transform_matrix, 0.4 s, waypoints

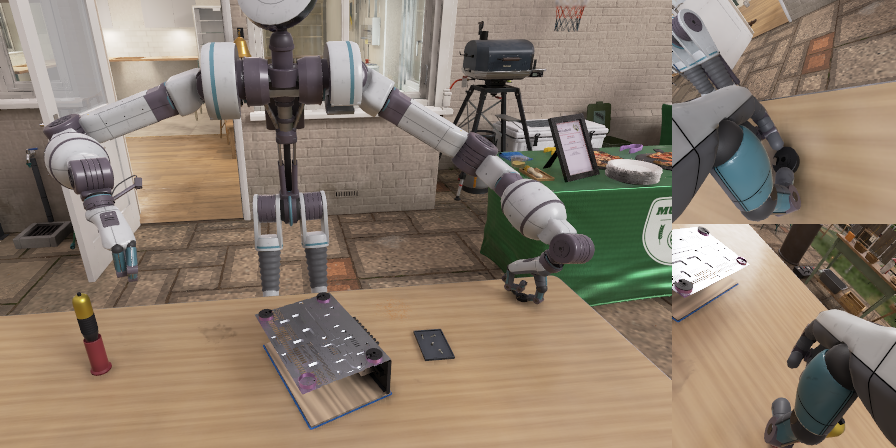R 520 -402 235, -1 0 -100, 90 43 -1, 29, tips 24 24 133, 25 92 135, 9 55 92. L 435 682 7, 1 1 -100, 83 55 1, 15, tips 24 -32 133, 26 -81 135, 9 -54 87. Base. Camera 1485 -25 782, -90 12 -42, 13 99 -1
right matrix: -0.427 0.904 -0.007 0.520 0.904 0.427 -0.001 -0.402 0.002 -0.007 -1.000 0.235; gripper: 0.029; thumb: 0.024 0.024 0.133; index: 0.025 0.092 0.135; middle: 0.009 0.055 0.092
left matrix: -0.555 0.832 0.006 0.435 0.832 0.555 0.005 0.682 0.001 0.008 -1.000 0.007; gripper: 0.015; thumb: 0.024 -0.032 0.133; index: 0.026 -0.081 0.135; middle: 0.009 -0.054 0.087
base: 0.000 0.000 0.000

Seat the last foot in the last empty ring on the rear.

right matrix: -0.427 0.904 -0.007 0.521 0.904 0.427 -0.001 -0.402 0.002 -0.007 -1.000 0.235; thumb: 0.025 0.024 0.133; index: 0.024 0.092 0.135; middle: 0.009 0.055 0.093
left matrix: -0.555 0.832 0.006 0.435 0.832 0.555 0.005 0.682 0.001 0.007 -1.000 0.009; gripper: 0.012; thumb: 0.024 -0.034 0.132; index: 0.026 -0.078 0.134; middle: 0.009 -0.054 0.085
